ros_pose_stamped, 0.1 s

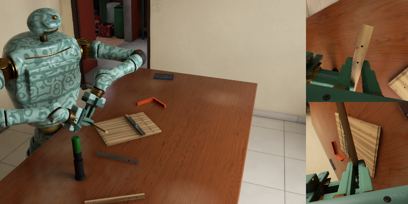R 450 -8 146, 1 82 -57, 0 -57 -82, 8. L 402 3 150, 0 -58 -82, 0 82 -58, 18. Base. Camera 1594 -774 937, -62 65 -45, 72 69 1
right_pose: {position: {x: 0.4501, y: -0.0078, z: 0.1457}, orientation: {x: -0.887, y: 0.001, z: -0.002, w: 0.462}}
right_gripper: {position: 0.0078}
left_pose: {position: {x: 0.4016, y: 0.0033, z: 0.1495}, orientation: {x: 0.002, y: -0.953, z: 0.303, w: 0.002}}
left_gripper: {position: 0.0180}
base: {forward: 0.0000, left: 0.0000, turn_left: 0.000}

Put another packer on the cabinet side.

right_pose: {position: {x: 0.4492, y: -0.0078, z: 0.1462}, orientation: {x: -0.887, y: 0.001, z: -0.001, w: 0.462}}
right_gripper: {position: 0.0278}
left_pose: {position: {x: 0.4016, y: 0.0031, z: 0.1494}, orientation: {x: 0.002, y: -0.953, z: 0.302, w: 0.002}}
left_gripper: {position: 0.0000}
